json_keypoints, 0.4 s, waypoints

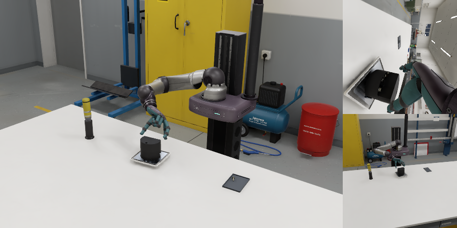R 490 -51 116, 75 20 -63, -22 97 5, 96, tips 15 -12 123, 24 106 124, 6 107 125, -10 40 66, -21 39 60. Base. Camera 1727 956 880, -74 -55 -38, -60 80 1
{"arm": {"points": [399.8, -74.4, 190.9, 502.7, -107.2, 112.9, 477.5, 5.9, 118.3], "thumb": [15.1, -11.8, 122.8], "index": [23.9, 105.9, 124.3], "middle": [6.3, 106.7, 125.4], "ring": [-9.6, 39.9, 65.8], "little": [-21.0, 38.6, 59.5]}, "base": [0.0, 0.0, 0.000]}

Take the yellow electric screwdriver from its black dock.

{"arm": {"points": [390.2, -77.8, 204.3, 493.0, -110.4, 126.1, 467.8, 2.6, 131.6], "thumb": [15.2, -11.5, 123.1], "index": [23.9, 106.3, 124.1], "middle": [6.3, 106.9, 125.4], "ring": [-9.6, 40.7, 65.1], "little": [-20.8, 38.6, 59.6]}, "base": [0.0, 0.1, 0.000]}
